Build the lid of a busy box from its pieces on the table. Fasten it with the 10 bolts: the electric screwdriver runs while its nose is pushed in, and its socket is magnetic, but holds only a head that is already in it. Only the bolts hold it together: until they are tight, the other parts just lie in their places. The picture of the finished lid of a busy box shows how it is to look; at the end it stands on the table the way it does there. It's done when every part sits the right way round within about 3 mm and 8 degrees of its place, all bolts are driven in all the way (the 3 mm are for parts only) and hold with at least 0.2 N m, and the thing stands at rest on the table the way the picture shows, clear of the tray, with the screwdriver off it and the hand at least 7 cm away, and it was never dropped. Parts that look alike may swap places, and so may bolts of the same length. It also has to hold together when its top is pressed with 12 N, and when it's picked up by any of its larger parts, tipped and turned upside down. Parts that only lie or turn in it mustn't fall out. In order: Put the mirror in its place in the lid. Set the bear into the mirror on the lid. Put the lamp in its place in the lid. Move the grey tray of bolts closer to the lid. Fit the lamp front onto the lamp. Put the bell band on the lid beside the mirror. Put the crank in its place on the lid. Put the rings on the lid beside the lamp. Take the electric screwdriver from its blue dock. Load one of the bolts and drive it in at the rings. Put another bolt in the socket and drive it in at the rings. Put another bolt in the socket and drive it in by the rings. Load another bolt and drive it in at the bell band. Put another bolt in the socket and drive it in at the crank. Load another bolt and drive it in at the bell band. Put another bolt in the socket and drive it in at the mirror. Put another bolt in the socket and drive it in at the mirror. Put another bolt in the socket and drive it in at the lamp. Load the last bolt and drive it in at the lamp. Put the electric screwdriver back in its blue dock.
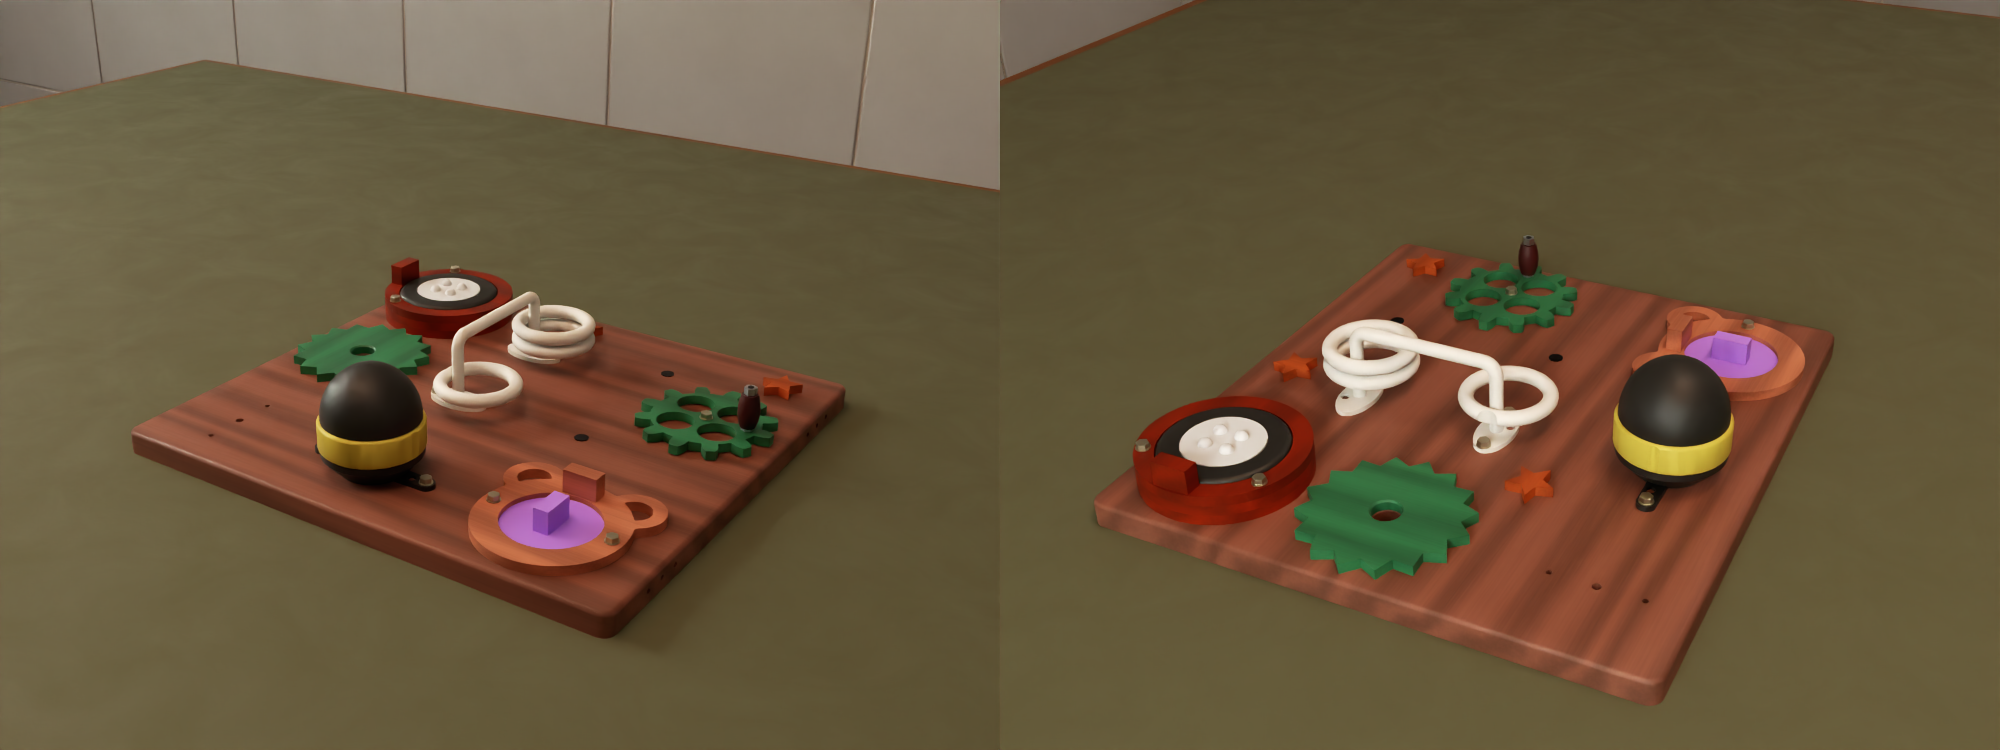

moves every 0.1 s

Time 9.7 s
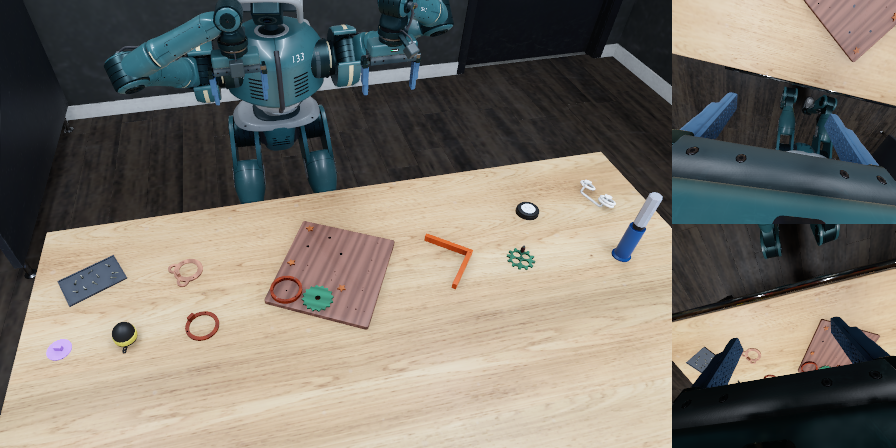C546 R436681537497600496598503518110e372659533 L531675534503600501402503481110e565652590

hold
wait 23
R500498500 L500498500
R500493500e500493500 L500493500e500493500
R500484500e500484500 L500484500e500484500
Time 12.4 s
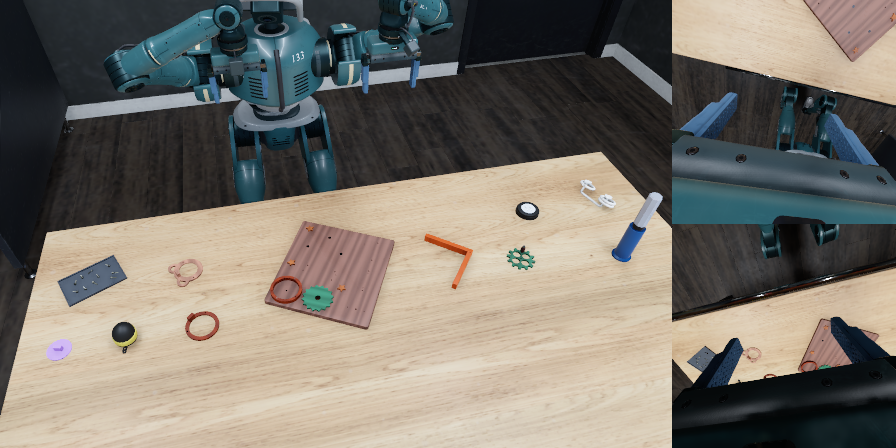C546 R436679537497600496598503518110e372658533 L531672534503600501402503481110e565651590

R500477500e499476500 L500477500e501476500
R500474500e499473500 L500474500e501473500
R500474500e500472499 L500473500e501472500
R500475500e500473498 L500474500e502473500
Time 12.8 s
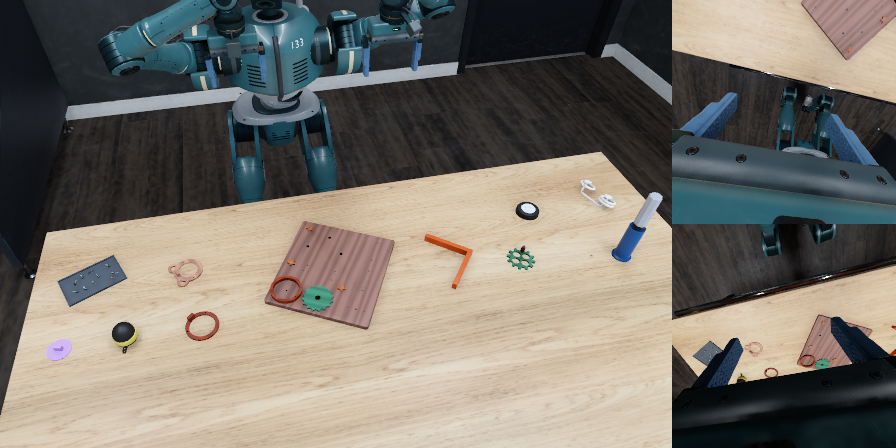C546 R436667537497600496598503518110e372647534 L531661534503600501402503481110e564640591

R500479500e499477497 L500479500e503477499
R500486500e499484497 L500486500e504484499
R500495500
hold
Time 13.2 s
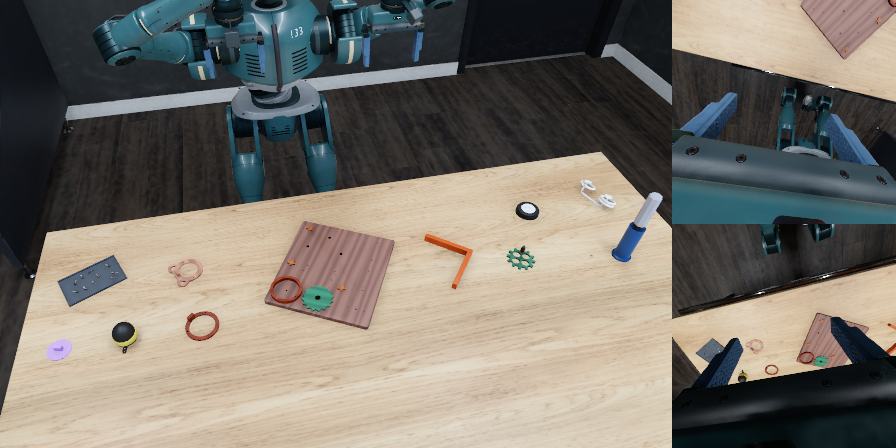C546 R436663537497600496598503518110e372640533 L531656534503600501402503481110e565633590

hold
hold
hold
hold
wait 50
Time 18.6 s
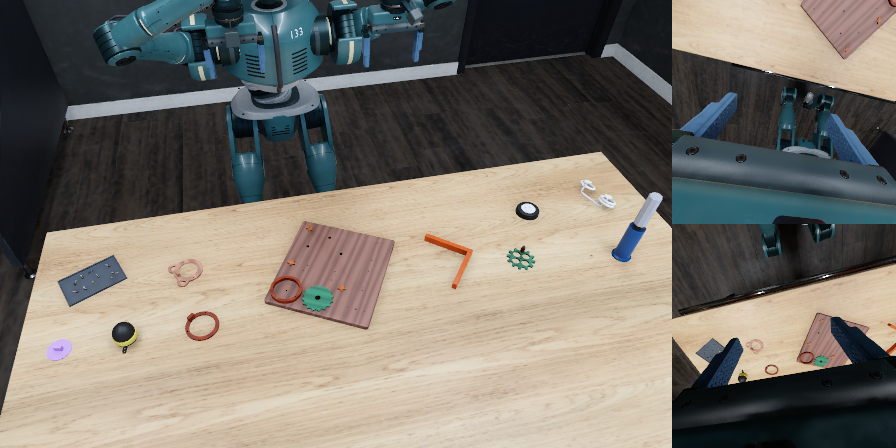C546 R436662537497600496598503518110e372641533 L531656534503600501402503481110e565633590

B500498502
B501494507
B502488514
B503481522
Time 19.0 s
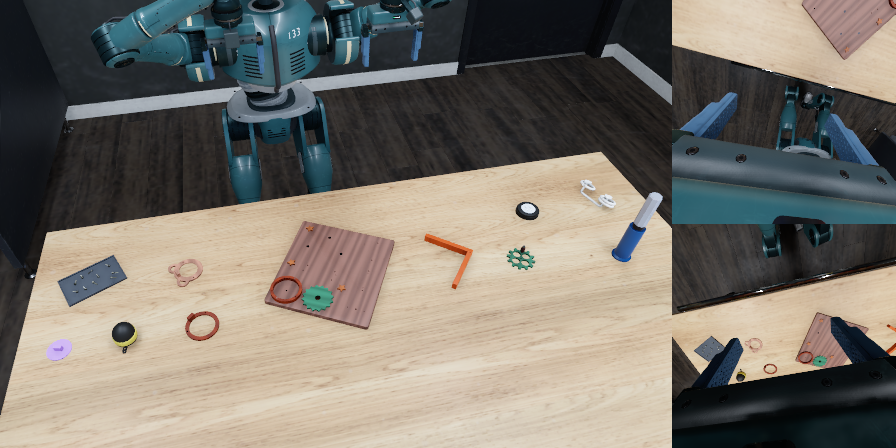C546 R435662536497600496598503521110e371641530 L531656535503600501402503478110e563633592

B504475528
B505470533
B505468536
B505467538
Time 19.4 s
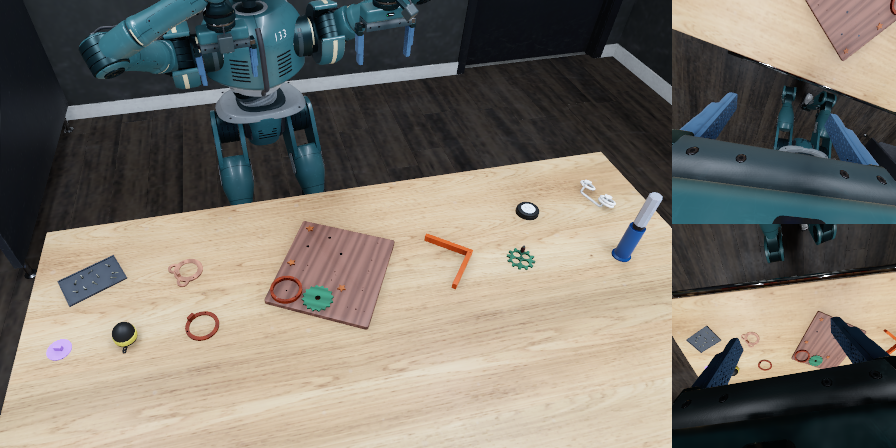C546 R432662530498600496595503530110e369641519 L527656539503600501405503469110e554633598

B506467539
B506467537
B505470534
B504474529
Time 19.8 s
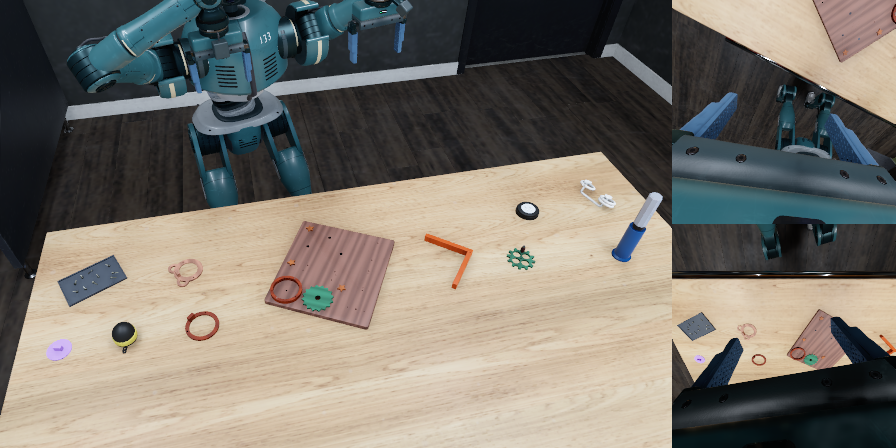C546 R429662523498600496591503541110e368641505 L522656542503600501409503458110e543633605

B503480524
B502485518
B501492510
B500496504
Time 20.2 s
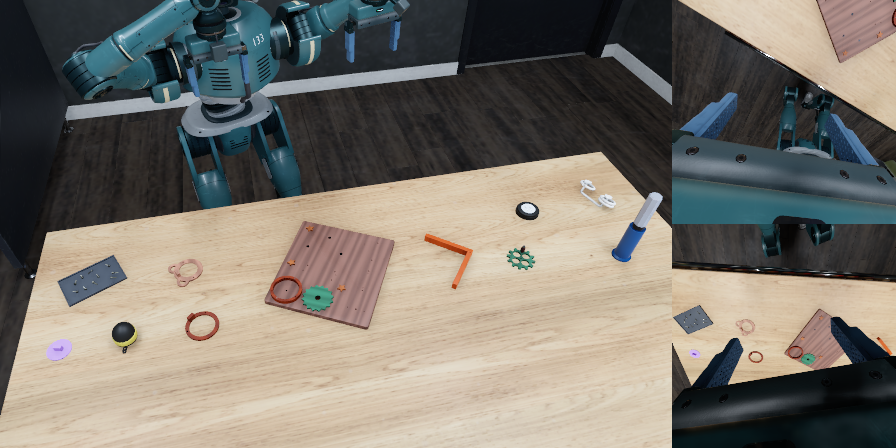C546 R428662520499600496589503545110e368641498 L520656544503600501411503454110e537633608

B499495506
B498488513
B498481521
B497475527
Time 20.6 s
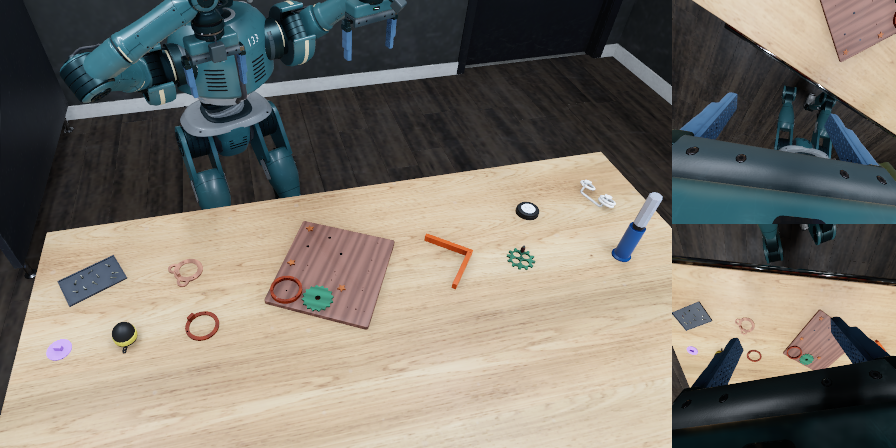C546 R427662519499600495588503548110e367641495 L518656546502600501413503451110e533633610

B496470533
B495467536
B495466538
B496466538
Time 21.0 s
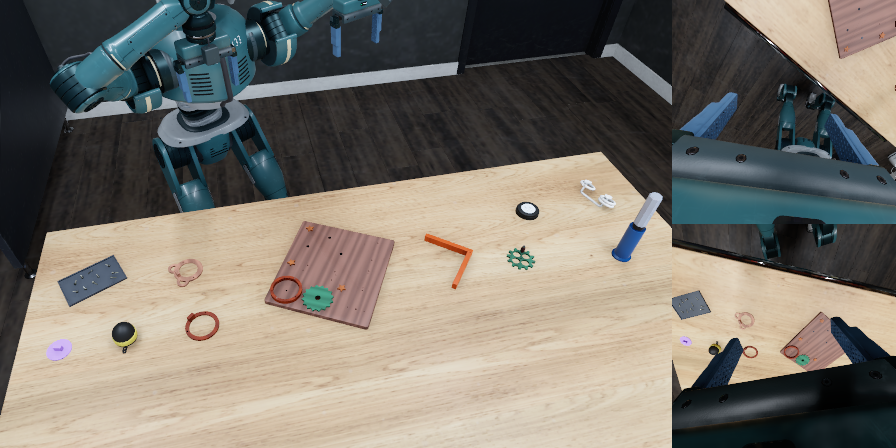C546 R423662515499600495581503558110e366641485 L510656553502600502419503441110e518633617

B496467537
B496470534
B497474530
B497479523
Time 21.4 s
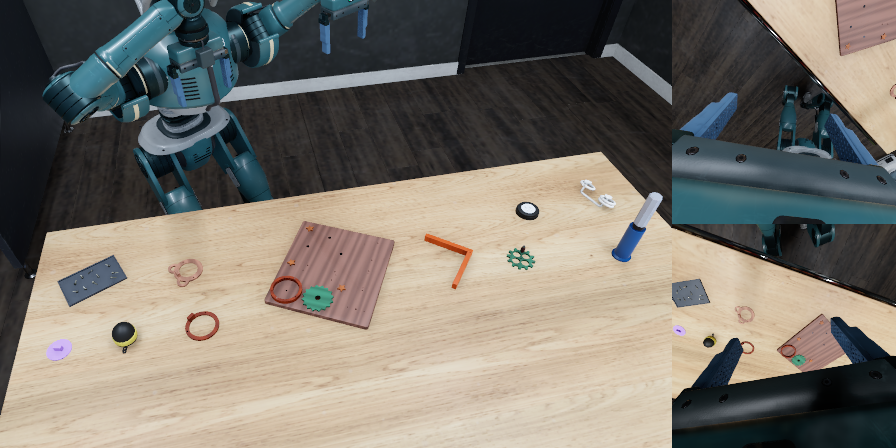C546 R420662511500600495575503566110e367641475 L503656557502600502425503433110e504633623

B498485517
B499492510
hold
hold
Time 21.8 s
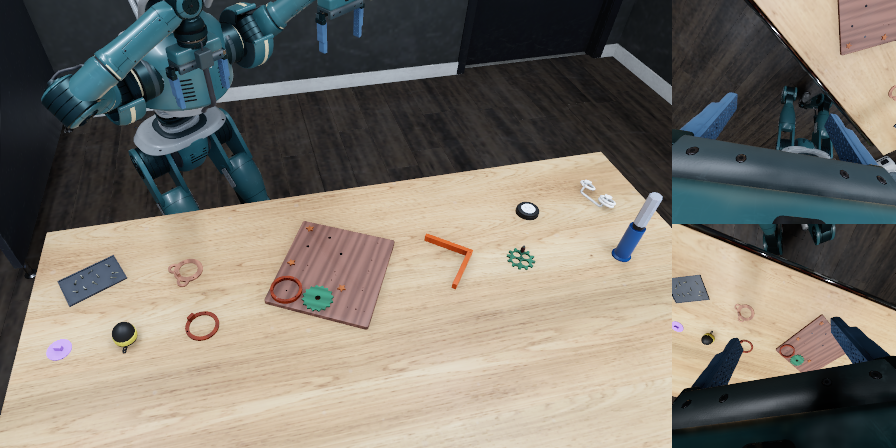C546 R419662510500600495573503568110e367641472 L501656558502600502427503432110e499633624

hold
hold
hold
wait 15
R499501499500501500460
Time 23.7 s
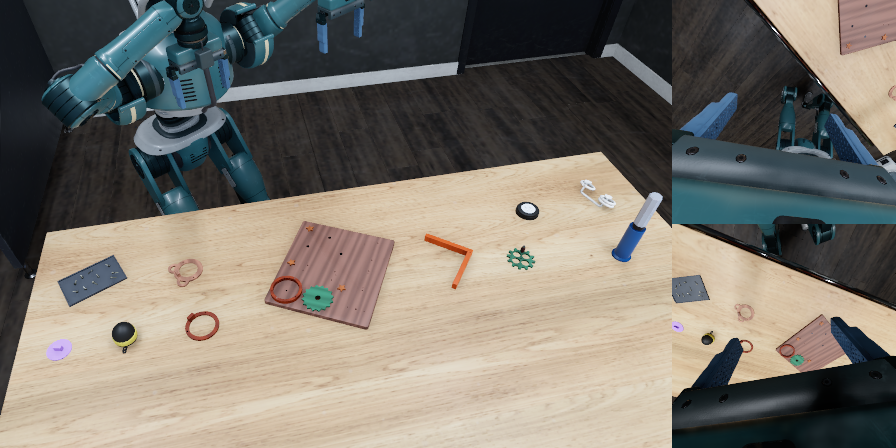C546 R419662510500600495574503568110e367641472 L501656558502600502427503432110e500633624

R496504495500503500460e492500499
R492509489500507500460e481499497
R486517481500512500460e469500496
R481523475500516500460e459501496
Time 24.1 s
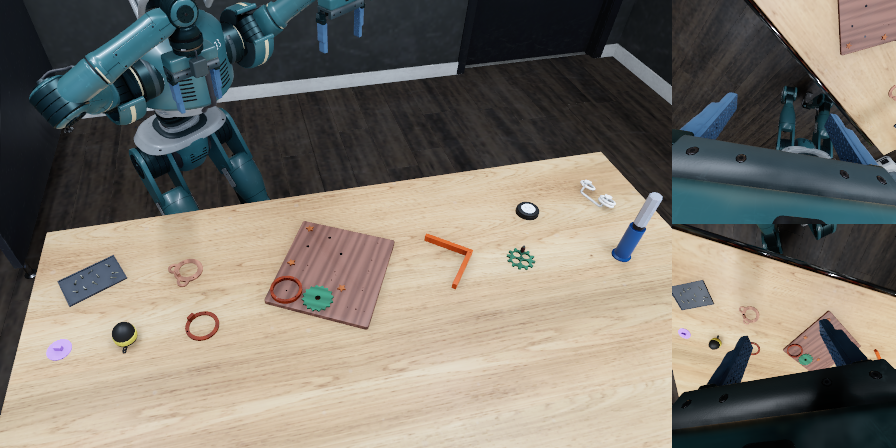C546 R416666506499600495580503560080e359641471 L501656559502600502427503432110e500633624

R476527469500520500460e453505497
R474527466500523500460
R473528465500523500466
R473529464500523500500
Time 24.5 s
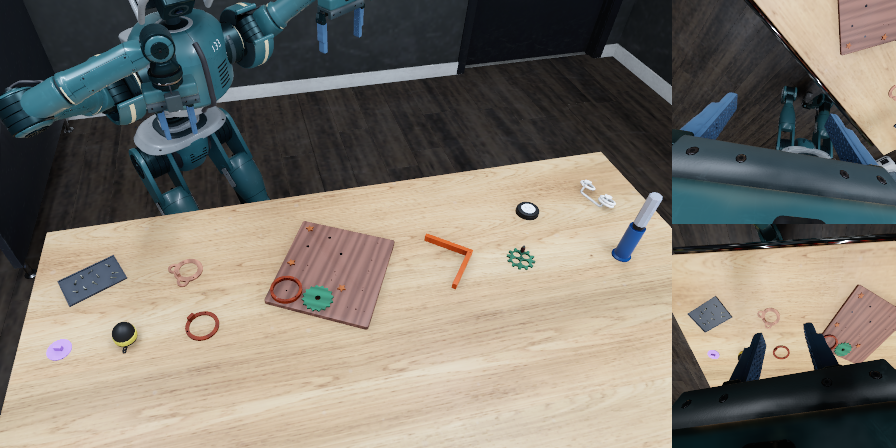C546 R406678493498600496595503531044e341647469 L501656559502600502427503432110e500633624

R472529464500523500500e461524500
R471529465500523500500
R472528466499523500500
R473530465499523501500
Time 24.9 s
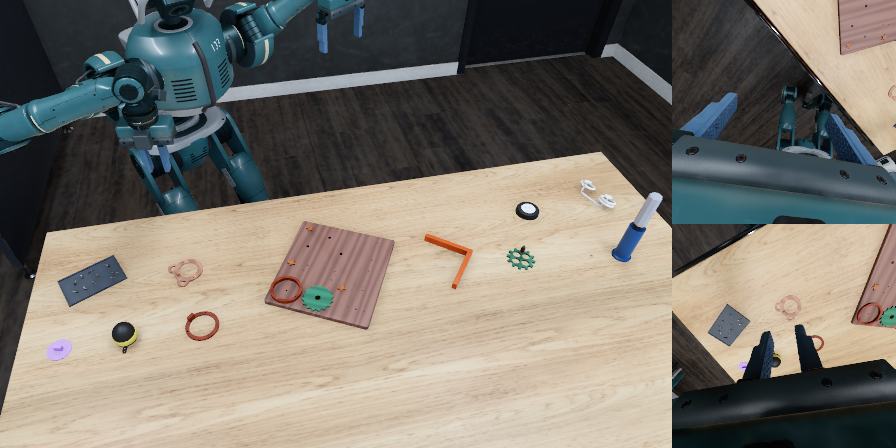C546 R395691478497600497600503496028e324658470 L501656559502600502427503432110e500633624

R473530465500523501500
R473530465500523500500
R473530465500523500500
R473530465499523500500
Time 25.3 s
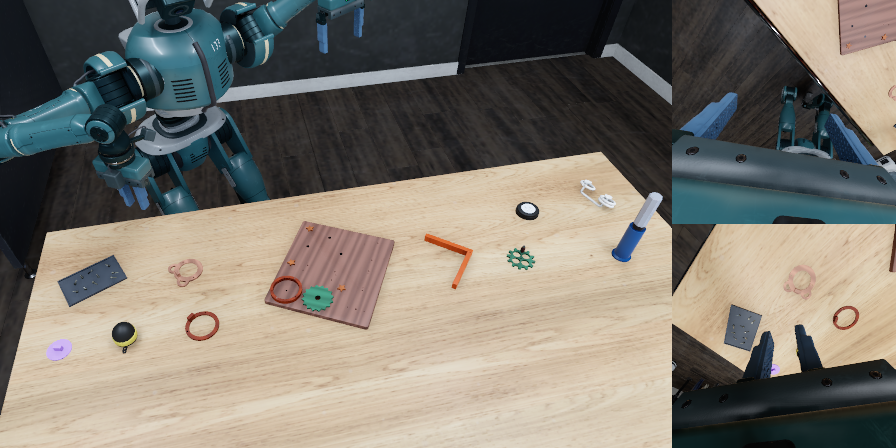C546 R384705463496600499592503462028e313667474 L501656558502600502427503432110e500633624

R472530465499522500500
R472530466500522500500
R472530467500523500500
R473529467499523500500
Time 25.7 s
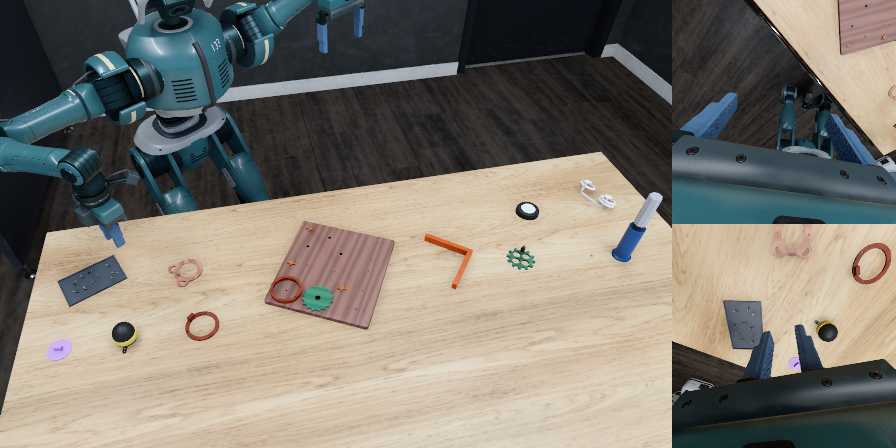C546 R373718448496600500574504433028e306673478 L501656558502600502427503432110e500633624

R474529466499523500500
R475529465500523500500
R475529466500522500500
R474530466499522500500
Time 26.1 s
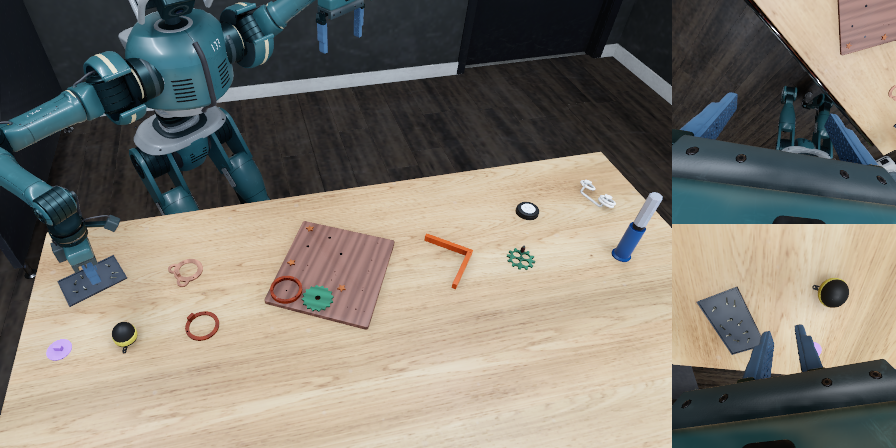C546 R363731432496600502546504412028e304675479 L501656558502600502427503432110e500633624

R474531465499523500500
R474531465499523500500
R474531465499522500500
R477529468499521500500e517499488
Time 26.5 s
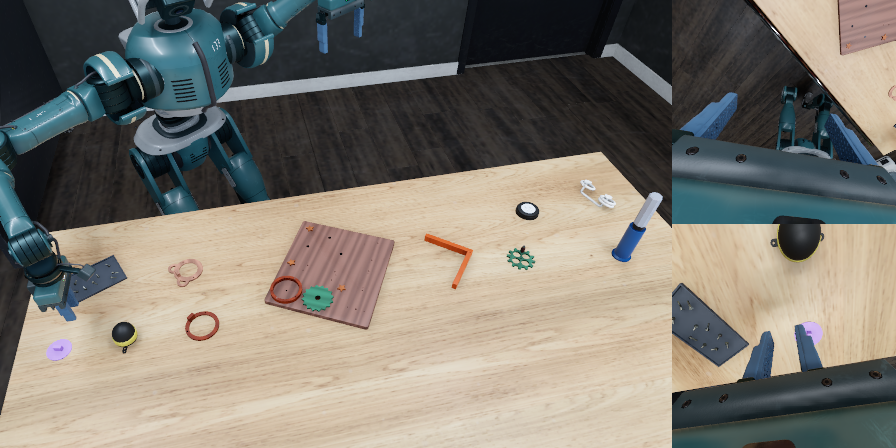C546 R352745417496600503514503401028e308676476 L501656558502600502427503432110e500633624

R482527473500517500500
R488522481499512500500
R493515489499506500500
R497509495499503500500
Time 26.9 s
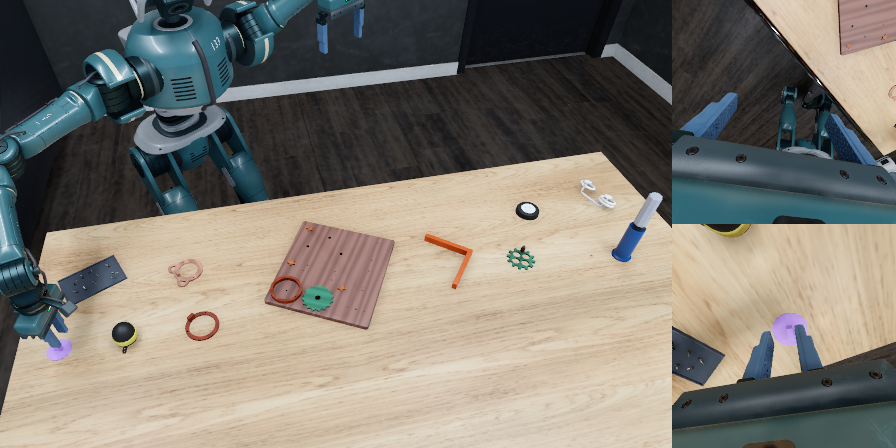C546 R345754407497600504495503400028e314677472 L501656558502600502427503432110e500633625

hold
R501501500500500500500
hold
hold
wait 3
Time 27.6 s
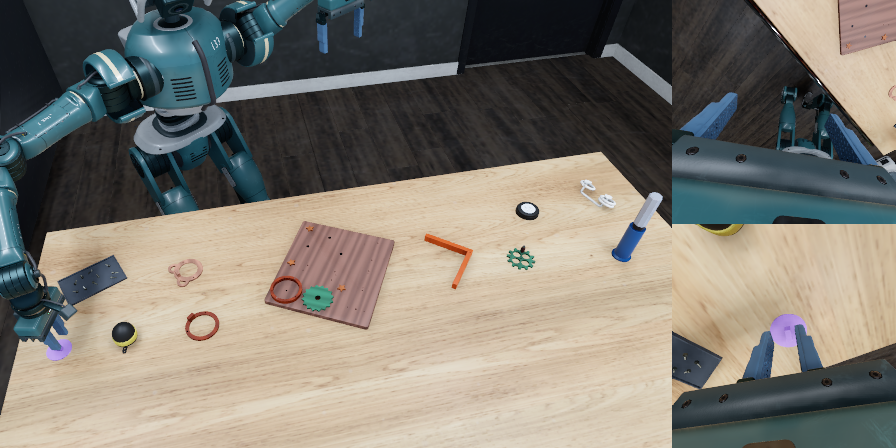C546 R345755407497600503494503400028e315677472 L501656558502600502427503432110e500633625

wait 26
R499501499
R497502498
R495505498500501500500
R494509499
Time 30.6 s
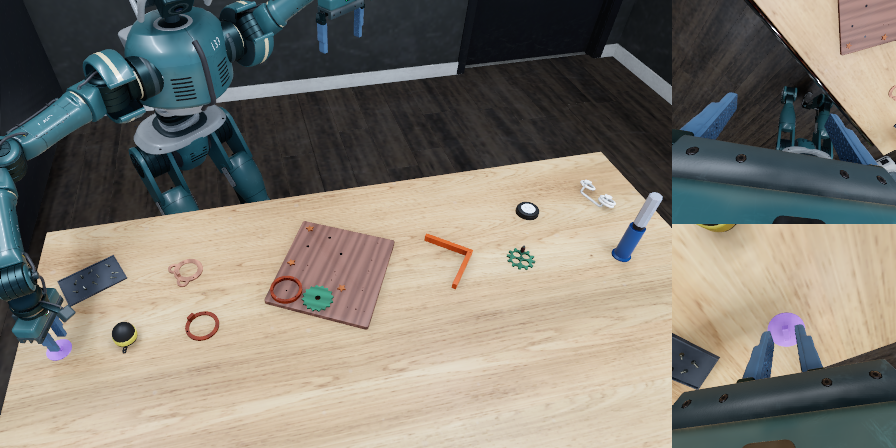C546 R344756406497600503493503400028e315677472 L501656558502600502427503432110e500633625

R494512499
R495513498500501500500
R497510499
R499506500
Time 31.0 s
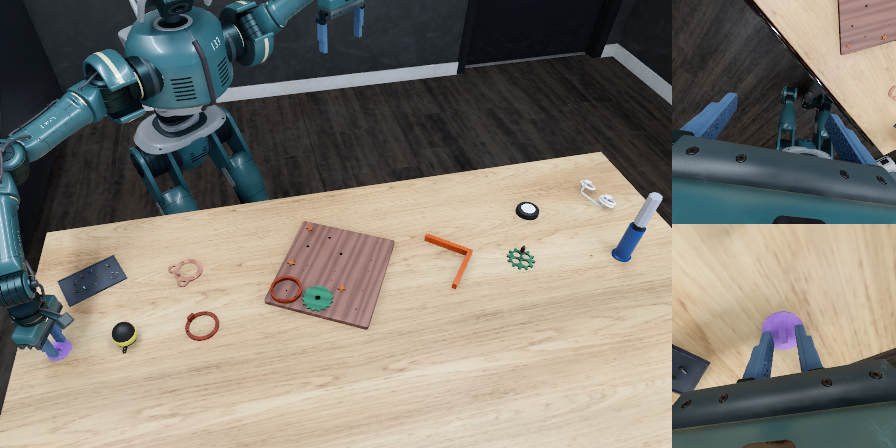C546 R342761406497600504492503400028e316679471 L501656558502600502427503432110e500633625

R500503500
hold
hold
R501500500500500500472
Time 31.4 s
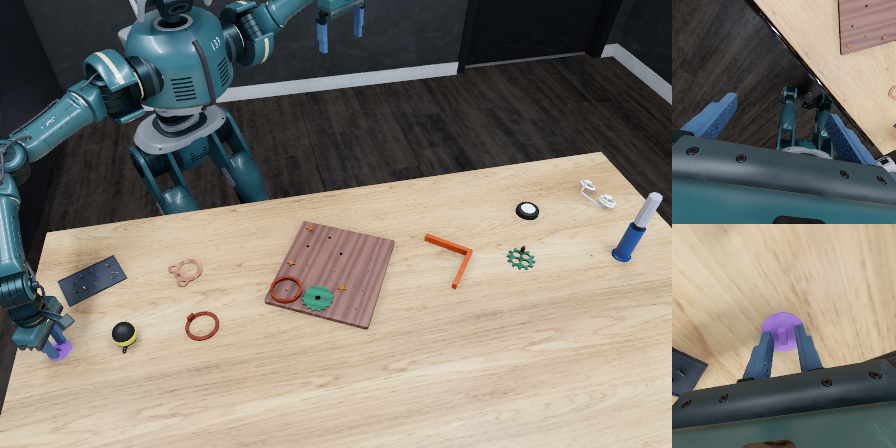C546 R342762406497600504492503400028e317679471 L501656558502600502427503432110e500633625

hold
R500500500
hold
hold
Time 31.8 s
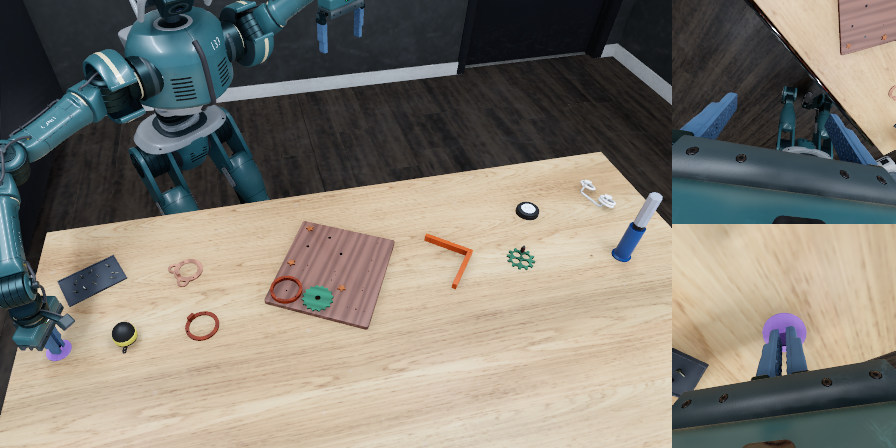C546 R342762406497600504492503400007e317679471 L501656559502600502427503432110e500633625

hold
hold
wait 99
R500499500
R501494500
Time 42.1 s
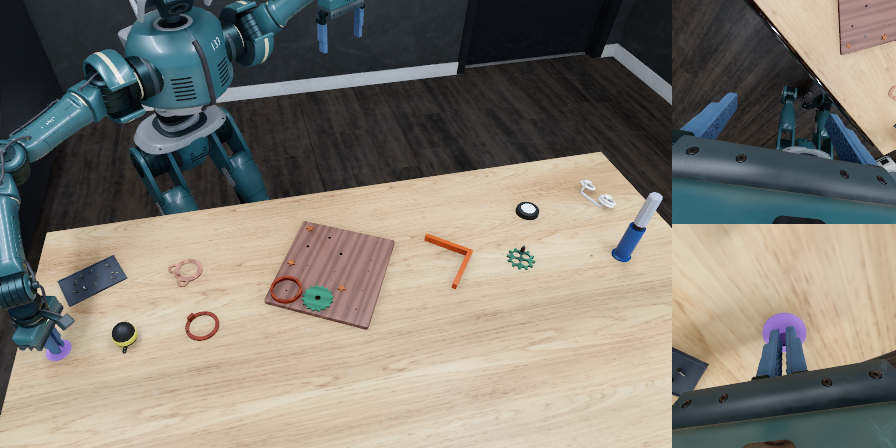C546 R342762406497600504492503400007e317679471 L501656558502600502427503432110e500633625

R501487500
R500477500
R499472500
R500476499
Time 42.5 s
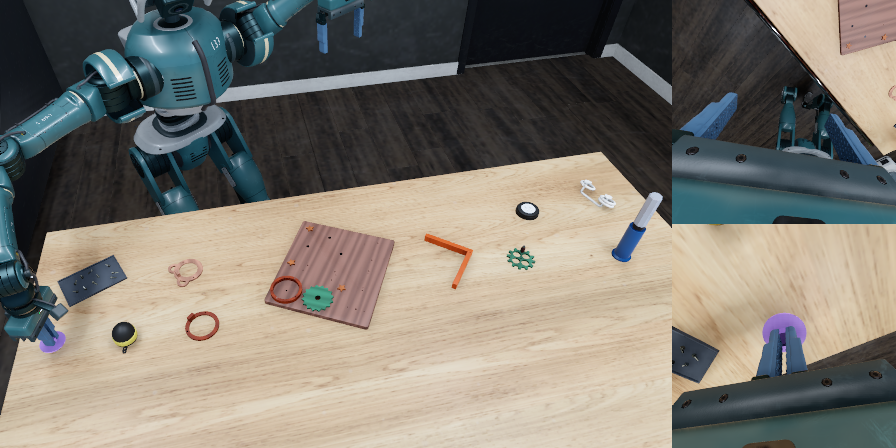C546 R342752406497600503492503400007e314677473 L501656559502600502427503432110e500633625

R500484499
R500492500
hold
hold
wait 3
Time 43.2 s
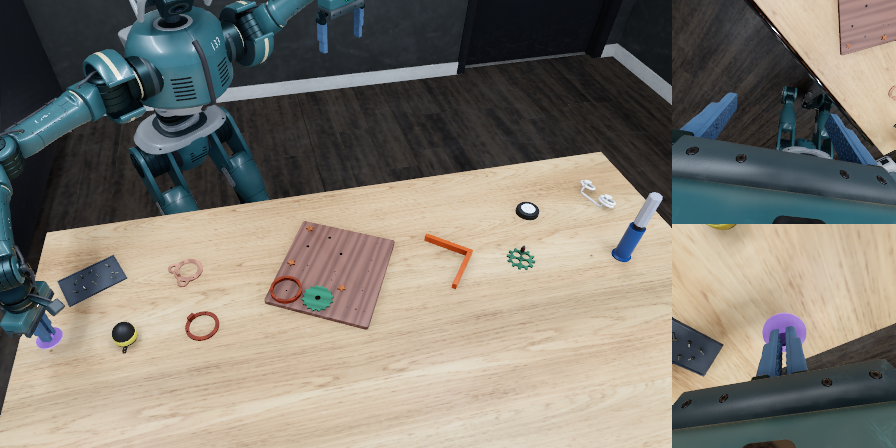C546 R342749406497600504492503400007e313676473 L501656558502600502427503432110e500633625

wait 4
B500501500
B502504498
R500500500 B505509495
B508515492
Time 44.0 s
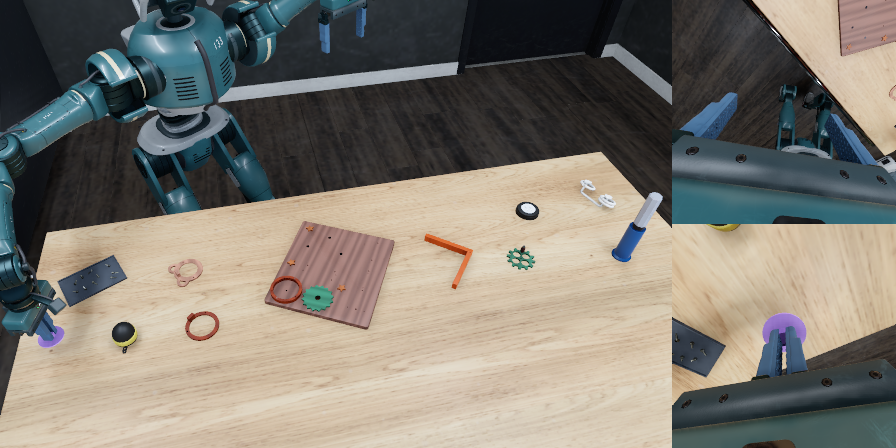C546 R343749407497600504491503400007e314676474 L504656558502600502426503432110e502633624

B511520490
B513525487
B515528485
B516532484
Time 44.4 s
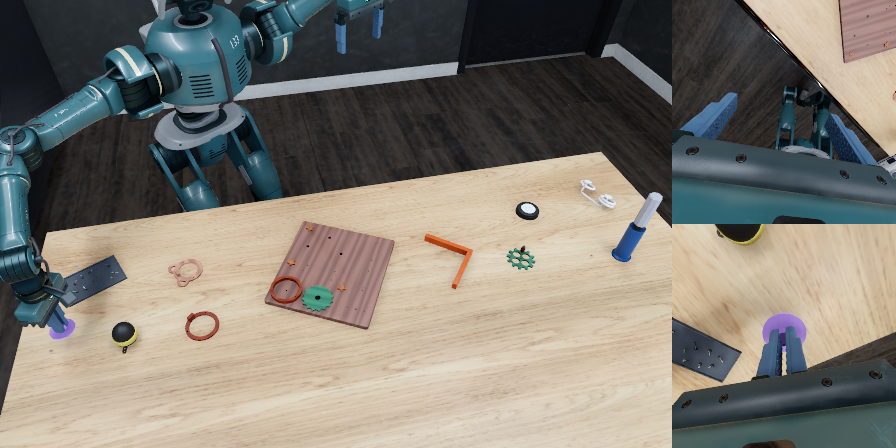C546 R348749412497600504487503401007e321676480 L514656557502600502424503435110e514633623

B518534483
B519535482
B519536481
B518535481
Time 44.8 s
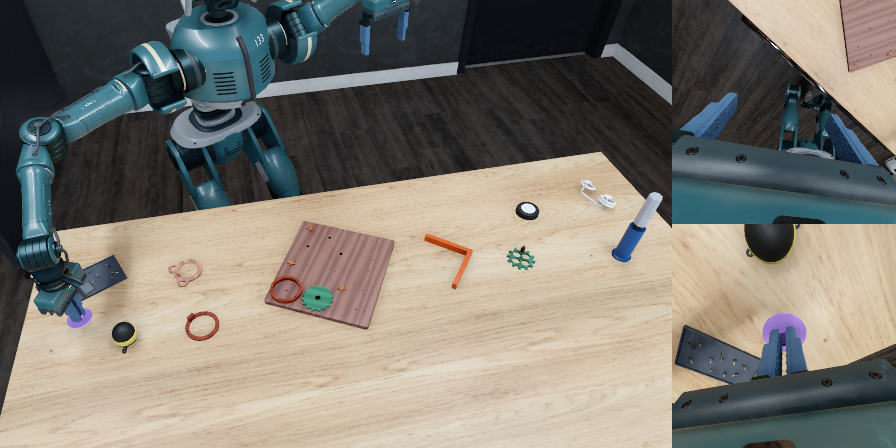C546 R355749419497600504482503402007e332676488 L530656555502600502420503440110e533633621

B518534482
B518532483
B516530484
B514527486
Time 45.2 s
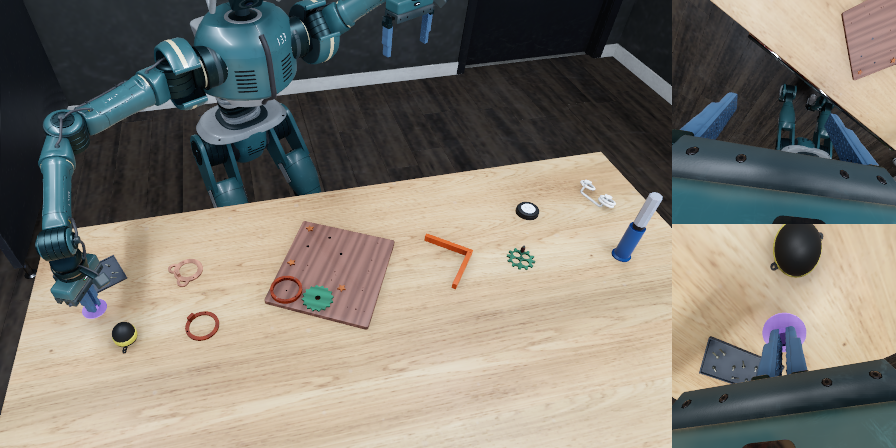C546 R362749425497600504477503403007e342676496 L543656551502600502417503444110e550633617

B512523488
B509518491
B506512493
B504507496
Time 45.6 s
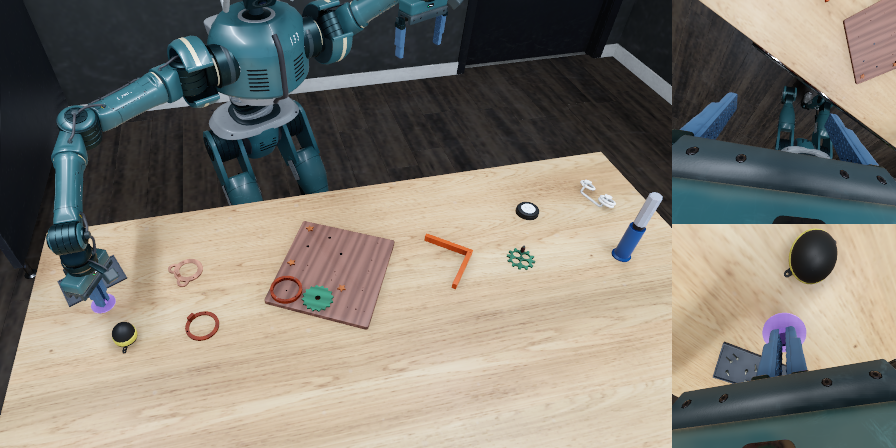C546 R365749428497600504474503403007e348676500 L549656550502600502416503446110e559633615

B502503498
B501504498
B502509496
B504515493
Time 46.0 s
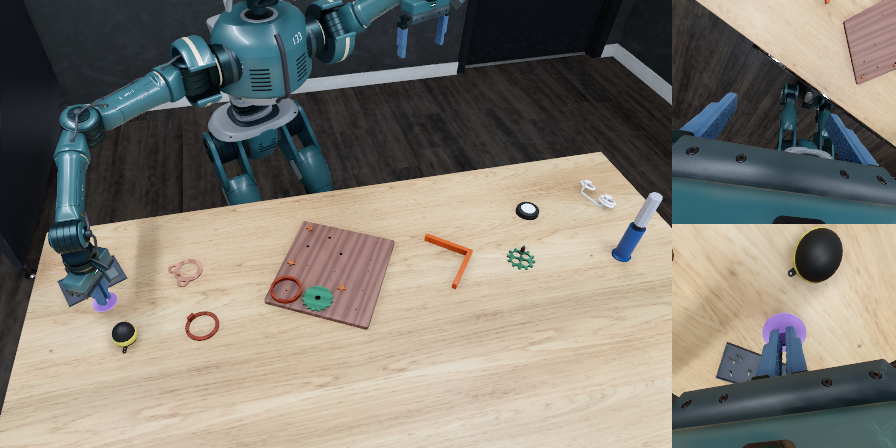C546 R366749429498600504473503404007e350676501 L550656549502600502416503447110e562633615

B506519491
B507523489
B509528486
B510531485
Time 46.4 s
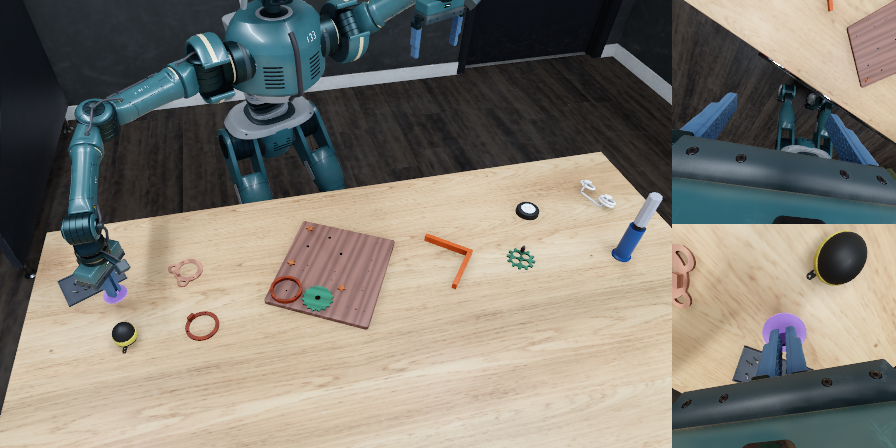C546 R371749436498600504470503405007e357676507 L560656549502600502413503450110e572633613

B510533484
B510535483
B511536481
B512536482
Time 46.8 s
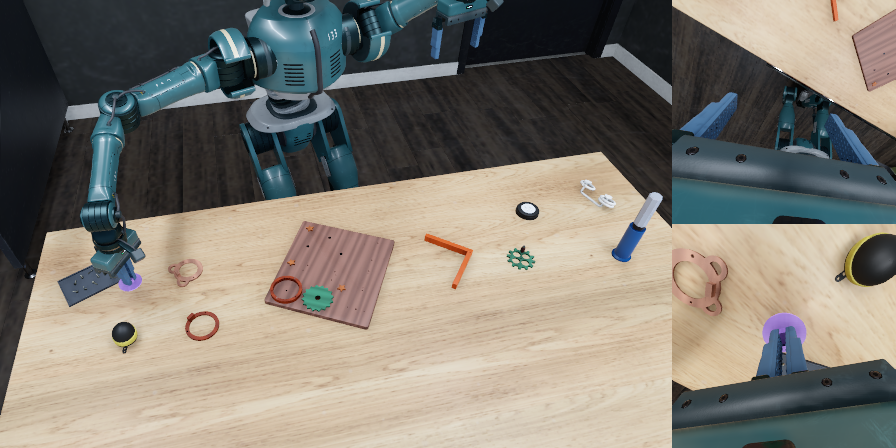C546 R378749444498600504465503407007e367676516 L573656547502600501411503455110e588633611

B511536482
B511535483
B510532484
B509529485
